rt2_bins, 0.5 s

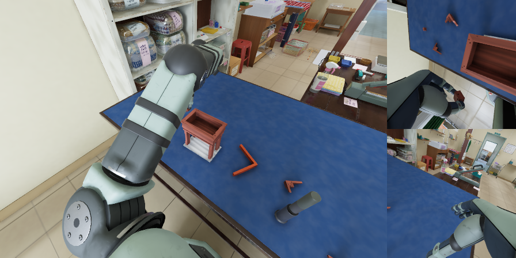R 523 -507 1082, 0 50 -87, 100 0 0, 81, tips 13 -10 103, 18 89 104, 3 89 105, -11 90 102. L 467 367 1048, -52 -51 -68, 4 -82 57, 8, tips 12 -25 105, 13 -53 106, 6 -37 61, -8 -34 55. Base. Head 39 48. Camera 117 46 1443, 51 43 -74, 63 -77 0

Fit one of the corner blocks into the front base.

0 128 127 128 128 128 128 0 128 128 128 128 128 128 128 128 128 128 128 128 128 128 128 128 128 128 241 128 128 128 128 128 128 128 128 128 128 128 128 159 64 127 128 128
